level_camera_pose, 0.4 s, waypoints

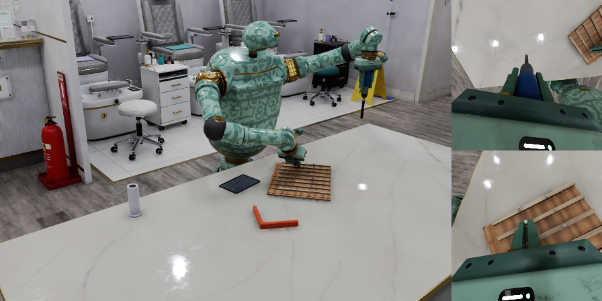R 305 779 1772, 35 75 56, 88 -6 -48, 6. L 619 483 1950, 0 100 0, -95 0 -30, 34. Base. Camera 816, 0 38 93, 100 0 0
R576695693535575556588494452006 L655621737500600500405500470034 B500500500

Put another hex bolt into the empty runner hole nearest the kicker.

R576695693535575556588494452000 L655621737500600500405500470000
